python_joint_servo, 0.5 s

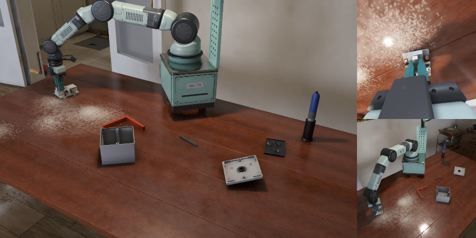R joints 22 73 1 56 -3 51 -48, 589 -269 50, -1 -3 -100, 48 -88 2, 11. Camera 419 1519 820, -21 -85 -49, -97 24 1
arm.servo_j([0.383, 1.280, 0.017, 0.976, -0.058, 0.885, -0.846])
arm.gripper.move(0.011)

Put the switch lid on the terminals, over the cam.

arm.servo_j([0.391, 1.296, 0.023, 0.947, -0.054, 0.901, -0.855])
arm.gripper.move(0.000)
